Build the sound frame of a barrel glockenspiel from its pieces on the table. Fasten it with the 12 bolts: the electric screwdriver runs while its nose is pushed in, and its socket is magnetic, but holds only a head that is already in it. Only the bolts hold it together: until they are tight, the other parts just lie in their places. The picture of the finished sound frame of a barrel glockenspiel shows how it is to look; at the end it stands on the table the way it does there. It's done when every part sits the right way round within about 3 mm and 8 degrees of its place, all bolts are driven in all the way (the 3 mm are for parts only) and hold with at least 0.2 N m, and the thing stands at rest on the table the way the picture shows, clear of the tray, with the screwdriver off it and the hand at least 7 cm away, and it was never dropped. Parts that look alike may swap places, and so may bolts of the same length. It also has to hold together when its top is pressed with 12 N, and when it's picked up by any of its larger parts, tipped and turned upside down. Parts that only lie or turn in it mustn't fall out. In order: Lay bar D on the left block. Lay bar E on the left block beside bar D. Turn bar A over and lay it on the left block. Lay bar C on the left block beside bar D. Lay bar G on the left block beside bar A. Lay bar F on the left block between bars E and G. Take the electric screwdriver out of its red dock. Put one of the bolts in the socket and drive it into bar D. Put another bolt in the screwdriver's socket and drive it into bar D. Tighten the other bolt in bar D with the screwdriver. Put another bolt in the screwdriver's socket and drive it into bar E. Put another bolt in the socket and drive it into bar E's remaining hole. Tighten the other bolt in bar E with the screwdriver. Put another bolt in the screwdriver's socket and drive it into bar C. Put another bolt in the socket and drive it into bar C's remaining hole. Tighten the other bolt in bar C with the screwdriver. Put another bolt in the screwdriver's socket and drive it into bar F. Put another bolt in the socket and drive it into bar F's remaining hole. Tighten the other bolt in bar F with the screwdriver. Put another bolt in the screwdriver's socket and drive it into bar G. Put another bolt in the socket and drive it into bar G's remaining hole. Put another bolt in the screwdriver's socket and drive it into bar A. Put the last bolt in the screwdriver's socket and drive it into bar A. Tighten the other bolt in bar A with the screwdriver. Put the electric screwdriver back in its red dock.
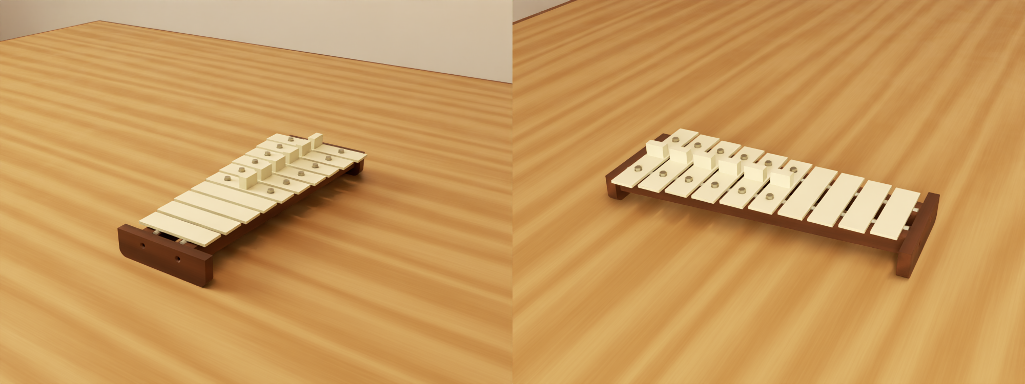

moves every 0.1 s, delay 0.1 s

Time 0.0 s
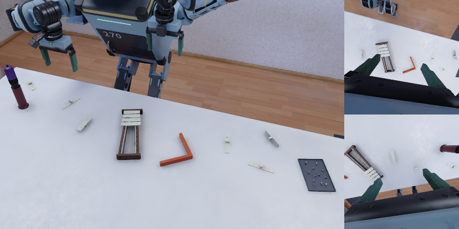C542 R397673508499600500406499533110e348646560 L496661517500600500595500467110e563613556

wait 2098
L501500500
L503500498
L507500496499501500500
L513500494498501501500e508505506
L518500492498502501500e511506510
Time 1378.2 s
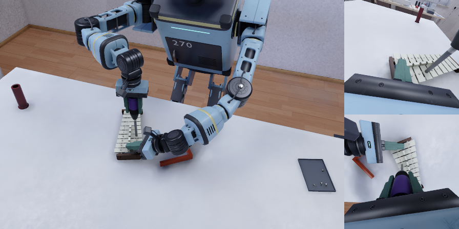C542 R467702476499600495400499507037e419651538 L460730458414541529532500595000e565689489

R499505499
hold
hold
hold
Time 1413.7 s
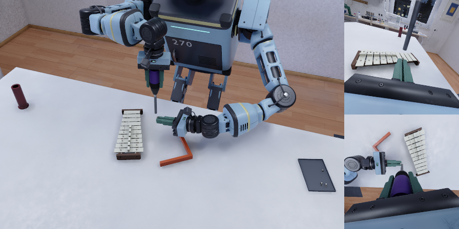C542 R487679486499600495400499506037e428638535 L487721487406513532532499595002e610702496

hold
hold
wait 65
R501501501
R501505501
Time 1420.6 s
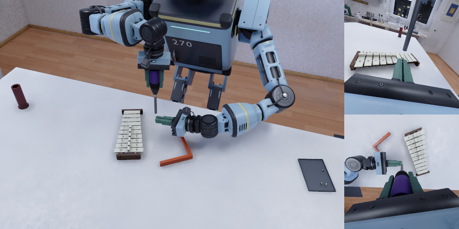C542 R487679486499600495400499506037e428638535 L487721487406513532532499595002e610702496

R501509500
R501510500
R501509500 L500499500
R500506500
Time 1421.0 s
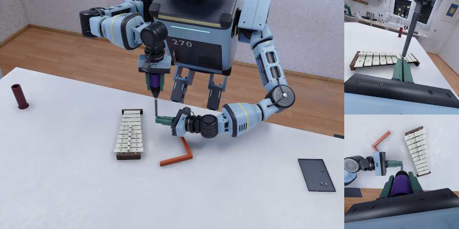C542 R488683486499600495400499507037e427640534 L487721487406513532532499595002e610702496

R500505500
R500506500
R500506500
R500507500
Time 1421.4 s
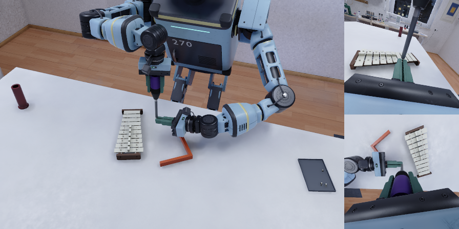C542 R488685486499600495400499506037e427641534 L487722487406514532532499595002e610702496

hold
R500505500
R501501500 L500497500
R500498500
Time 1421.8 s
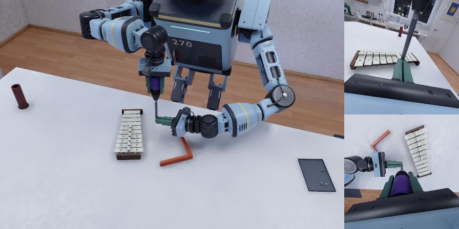C542 R487686486498600496400499506037e427642534 L487722487406514532532499595002e610702496

R500497500
R500499500
hold
hold
hold
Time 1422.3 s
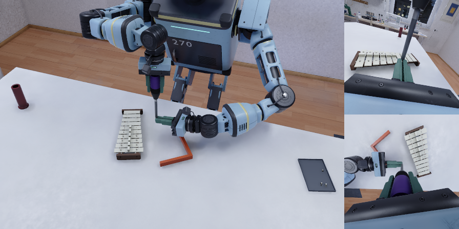C542 R487685486498600496400499506037e427641534 L487721487406513532532499595002e610702496

hold
hold
hold
hold
R500500500
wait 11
L500499500500500501500
hold
hold
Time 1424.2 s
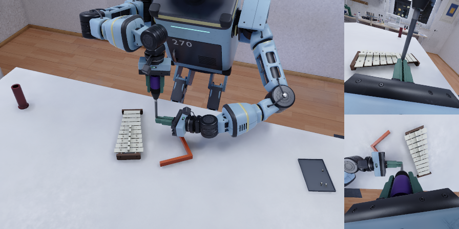C542 R487684486499600495400499506037e427641534 L487721487406513532532500595002e610702496

hold
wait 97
L500500500500500500515
hold
hold
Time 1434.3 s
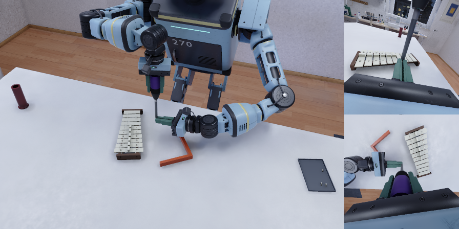C542 R487685486499600495400499506037e427641534 L487721487406513532532500595016e610702496

hold
L502500500
L506501498
R498498501 L507501493500500498500
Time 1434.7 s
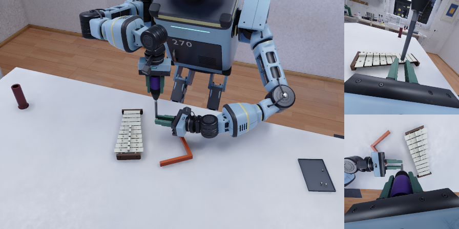C542 R487685486499600495400499506037e427641534 L488721486406513532532500595017e611702496

R494498503 L504500485498500495500
R488498503 L496499477497500491500
R482500500 L485499471496500487500
R476504497 L476500470495500485500
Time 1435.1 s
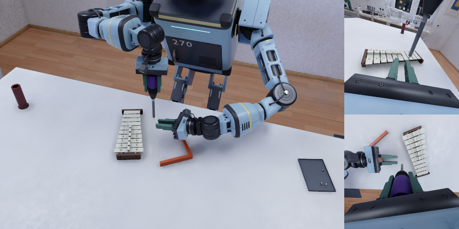C542 R483685486499600495400499506037e424642537 L486721477409526531532499595017e606694490

R469508493 L469502475494500486500
R466511491 L463504480495500487483
R470512492 L460506486496500488500
R479512494 L462507489496499490500e450481497
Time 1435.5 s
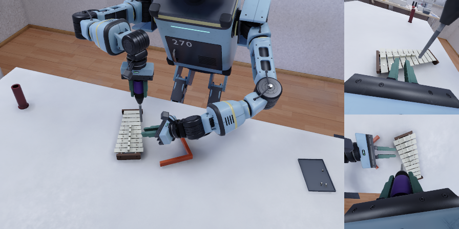C542 R469690483499600496400499507037e417646541 L471722468416545530533499594000e586684484

R489514497 L467507492496499492500
R496514499 L475507494497500494500
R500511500 L485511497
R501506500 L493512498499499499500
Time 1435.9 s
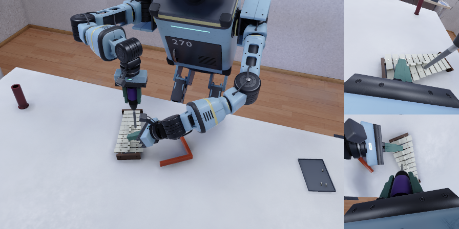C542 R466696482499600495400499506037e416649542 L459726465420554528533499594000e570681485

R501503501 L499511499
R500502501 L500510500
L500508500
R500501500 L500505501
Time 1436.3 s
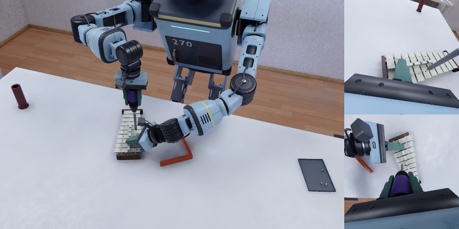C542 R466697482499600495400499506037e416649542 L459730464420554527532500595000e568683487

hold
hold
hold
hold
L501505500
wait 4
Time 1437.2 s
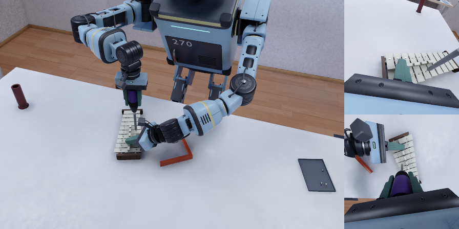C542 R466698482499600495400499506037e416650542 L459730464420553527532500595000e568683487

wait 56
R500500500
R501502500
R501503500
R500503500
R500502500
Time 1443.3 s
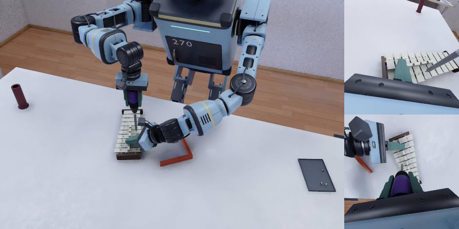C542 R466699482499600495400499506037e416650542 L459730464420553527532500595000e568683487

R500502499
hold
hold
R500499500
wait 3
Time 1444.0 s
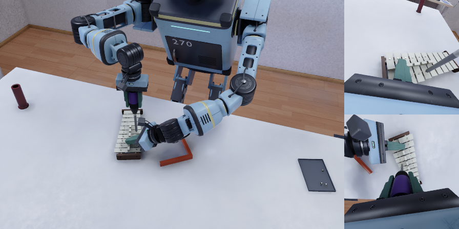C542 R466700482499600495400499506037e416651542 L459730464420553527532500595000e568683487

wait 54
R500501499
R500502499
R500502500
hold
hold
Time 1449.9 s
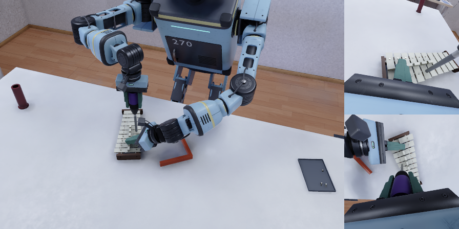C542 R467700482498600495400499506037e416651542 L459730464420553527532500595000e568683487

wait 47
R500502499
R500503499
R500505500
R500506500
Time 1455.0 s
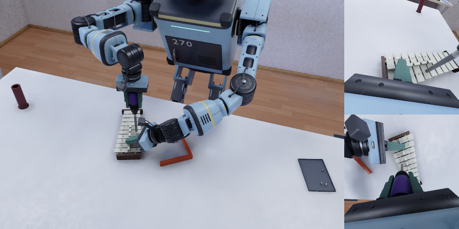C542 R467701482498600495400499506037e416651542 L459730464420553527532500595000e568683487

R500506500
hold
hold
hold
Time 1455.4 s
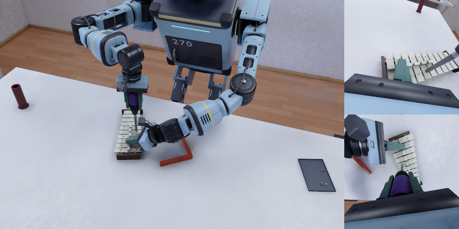C542 R467701482498600495400499506037e416651542 L459730465420553527532500595000e568683487

hold
hold
hold
hold
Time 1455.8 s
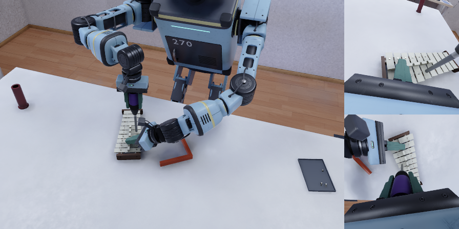C542 R467701482498600495400499506037e416652542 L459730465420553527532500595000e568683487

hold
hold
hold
hold
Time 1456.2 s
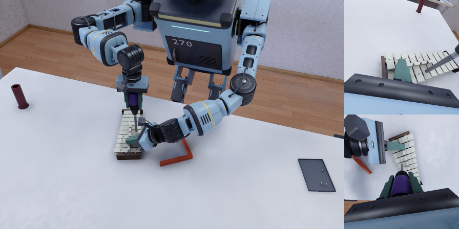C542 R467701482498600495400499506037e416652542 L459730465420553527532500595000e568683487

hold
hold
hold
hold
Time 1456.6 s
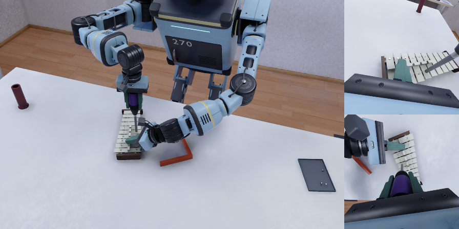C542 R467701482498600495400499506037e416652542 L459730465420553527532500595000e568683487

hold
hold
hold
hold
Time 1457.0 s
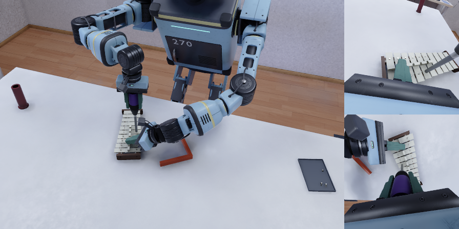C542 R467701482498600495400499506037e416652542 L459730465420553527532500595000e568683487

hold
hold
hold
hold
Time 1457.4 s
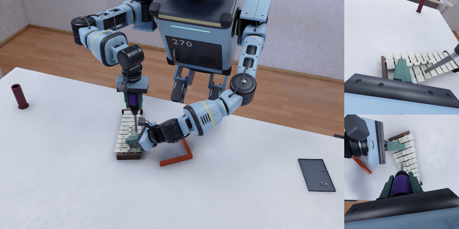C542 R467701482498600495400499506037e416652542 L459730465420553527532500595000e568683487

hold
hold
hold
hold
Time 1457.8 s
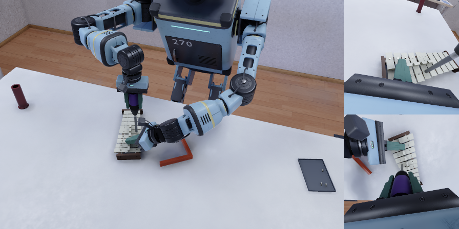C542 R467702482498600495400499506037e416652542 L459730465420553527532500595000e568683487

hold
hold
hold
hold
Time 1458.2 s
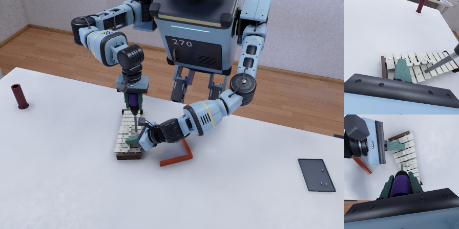C542 R467702482498600495400499506037e416652542 L459730465420553527532500595000e568683487

hold
R499502499
R499497499
R500491500
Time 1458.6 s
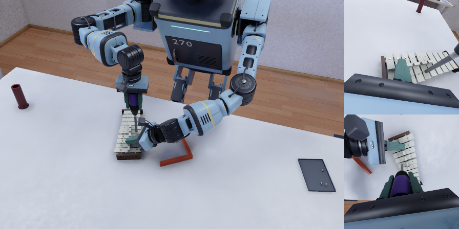C542 R466701482499600495400499506037e416652542 L459730465420553527532500595000e568683487

R502485500
R505479500
R514478503e507485495
R523476504 L501504500e499499499
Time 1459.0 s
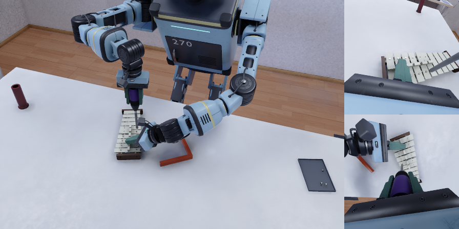C542 R470694483499600495400499507037e417647541 L459730464420553527532500595000e569684486

R529475505 L502500500
R532472504 L501494500500501499516
R528479505 L504486500499501499500
R522479504 L510478497495502499500
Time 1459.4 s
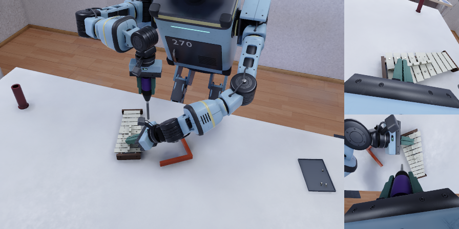C542 R482683485499600495400499506037e425640536 L460727464421554527533500595015e570681485

R515485504500501499500 L525486494489507499500
R510491502 L539495490484511499500
R505496500500500500500 L547501488482513499500e538490492
L549502488481515499500
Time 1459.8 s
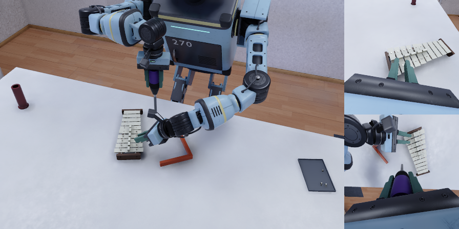C542 R487679486499600495400499507037e428638535 L475723461425562525546520587016e583675481

L549504489481516498500
L548503488481516498500
L549503487481516498500e534492500
L550503487482517498500
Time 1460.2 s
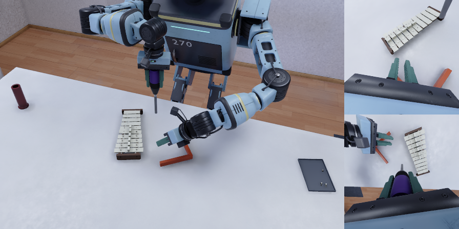C542 R487679486499600495400499507037e428638535 L497725455433571522565541564016e600672481

L549503488483518498500
L549502488483518497500e529492505
L550503487484518497500
L550503486484519497500
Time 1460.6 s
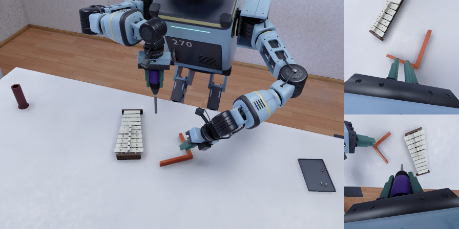C542 R487678486499600495400499507037e428637535 L519726450442579520580551531016e613670483

L551505487485519496500
L550503488486519497500e524493507
L550503488486520497500
L549502487486521496500
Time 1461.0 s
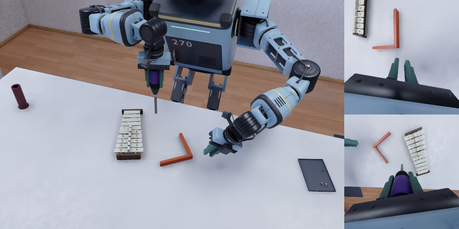C542 R487679486499600495400499507037e428638535 L542727445451586517586550494016e624667487

L549503487487521496500
L550504487487521496500e518494509
L550504487488521495500
L549502487488521495500
